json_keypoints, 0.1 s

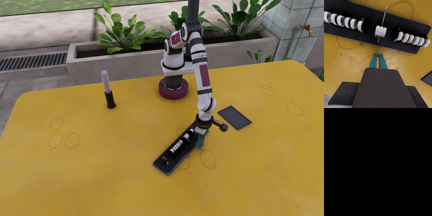R 443 26 35, 0 -1 -100, -75 67 0, 6. Camera 1053 -237 860, -73 11 -68, 18 98 -2
{"arm": {"points": [443.3, 26.8, 155.0, 452.9, 17.4, 35.1, 433.4, 34.9, 35.0]}}

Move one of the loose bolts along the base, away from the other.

{"arm": {"points": [424.9, 76.8, 154.0, 435.0, 70.5, 33.9, 412.8, 83.9, 34.2]}}
